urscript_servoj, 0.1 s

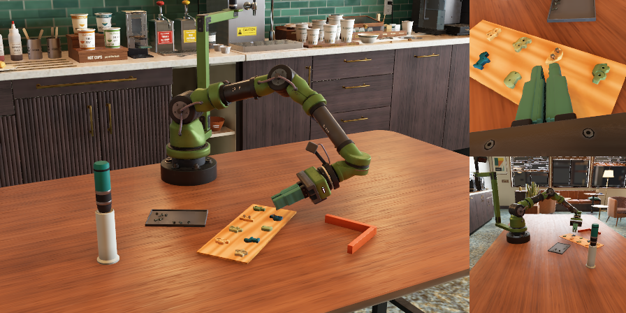R joints 1 67 -29 68 -60 116 -87, 340 -252 55, -81 -43 -40, -48 88 4, 6. Camera 664 -1599 605, -29 91 -30, 95 31 0
servoj([0.0253, 1.1748, -0.4982, 1.1864, -1.0544, 2.0307, -1.5107])
rq_move(238)

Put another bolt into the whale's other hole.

servoj([0.0059, 1.2254, -0.5102, 1.1400, -1.0806, 2.0560, -1.5039])
rq_move(255)
